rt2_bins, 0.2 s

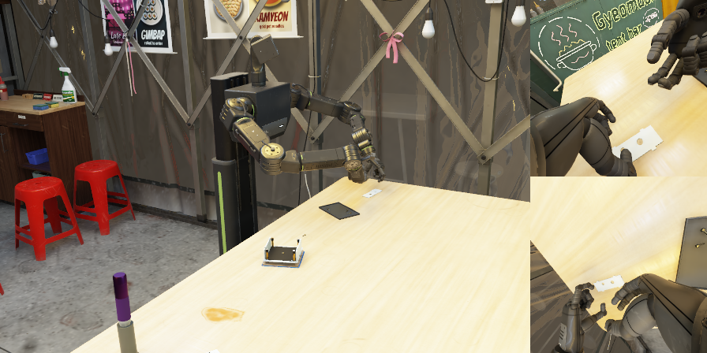R 534 29 125, -24 97 -7, 7 -6 -100, 22, tips 13 22 105, 20 57 106, 5 57 105, -8 34 56, -18 33 49. L 537 114 54, -4 -26 -97, -99 12 1, 29, tips 13 -10 91, 13 -68 91, 5 -37 62, -8 -34 55, -18 -33 50. Base. Camera 1469 -1981 837, -55 78 -31, 82 57 -5

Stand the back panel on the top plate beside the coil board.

0 128 127 129 133 133 125 186 128 128 128 128 128 128 128 128 128 128 128 128 128 128 128 127 127 127 128 127 129 162 128 128 128 128 128 128 128 128 128 128 128 128 128 128 128 128 128 128
